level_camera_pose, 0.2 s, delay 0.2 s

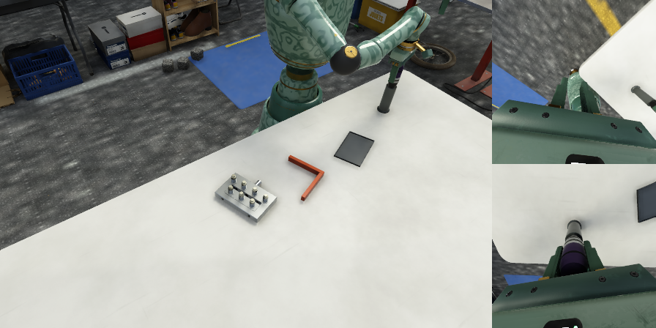R 546 756 1125, 1 100 1, -66 1 -75, 37. L 786 645 1426, 0 100 1, -41 0 -91, 24. Base. Camera 911, 0 74 67, 100 0 0
R637689531501600501434501425037 L696661606500600501459500409024 B500500500

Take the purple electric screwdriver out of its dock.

R636688531500600500434500425027
